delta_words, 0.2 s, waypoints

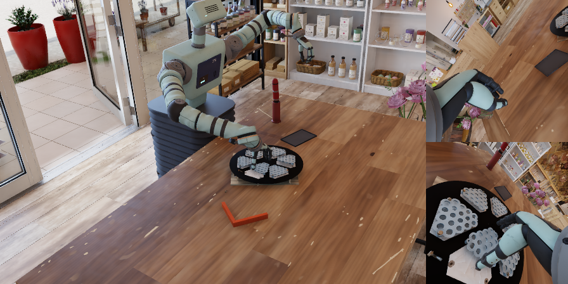R 132 948 1532, 1 100 2, 68 -2 74, 81, tips 13 -9 104, 17 87 105, 3 87 105. L 408 712 2079, 0 100 0, -68 0 73, 10, tips 13 -27 105, 18 -51 105, 3 -50 105. Base. Camera 1007, -3 48 88, 100 7 0

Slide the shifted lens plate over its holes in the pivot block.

R down 6 near 1t500500500i500500500m500501500 L right 0 tipaway 0 close 1t500500500i500500500m500500500 B500500500
